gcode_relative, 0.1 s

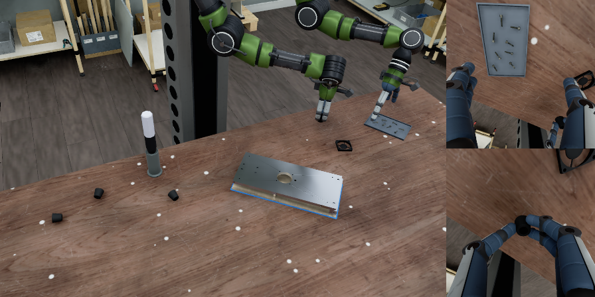R 422 181 813, 0 0 -100, 60 -80 1, 13, tips 0 -14 145, 12 16 146, -12 17 147. L 546 348 853, 0 1 -100, 25 -97 -1, 126, tips 0 75 145, 12 -74 147, -12 -74 147. Base. Camera 1125 -775 1683, -59 44 -68, 58 81 2

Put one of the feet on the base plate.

T1 G91 G1 X15.0 Y-13.7 Z2.7 A-0.1 B-0.1 C-4.5 S0.2
